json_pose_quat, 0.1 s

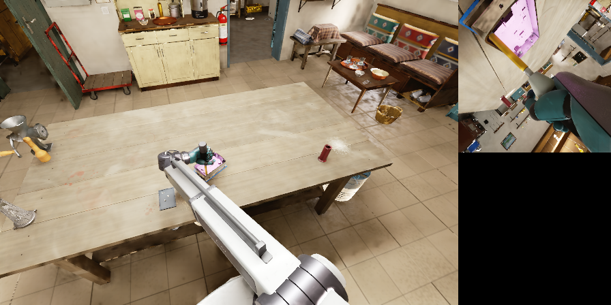R 663 33 164, -46 -88 -10, 87 -42 -24, 0, tips 36 65 102, 19 32 76, 6 29 74, -8 25 72, -20 28 72. Base. Camera 31 150 904, 65 -19 -73, -27 -96 0
{"arm": {"position": [0.663, 0.033, 0.164], "rotation": [0.275, 0.582, 0.461, -0.611], "gripper": 0.000, "thumb": [0.036, 0.065, 0.102], "index": [0.019, 0.032, 0.076], "middle": [0.006, 0.029, 0.074], "ring": [-0.008, 0.025, 0.072], "little": [-0.020, 0.028, 0.072]}, "base": [0.000, 0.000, 0.000]}

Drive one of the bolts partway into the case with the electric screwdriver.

{"arm": {"rotation": [0.274, 0.584, 0.462, -0.609], "thumb": [0.033, 0.075, 0.096], "index": [0.020, 0.031, 0.052], "middle": [0.006, 0.030, 0.062], "ring": [-0.008, 0.027, 0.053], "little": [-0.018, 0.027, 0.046]}}
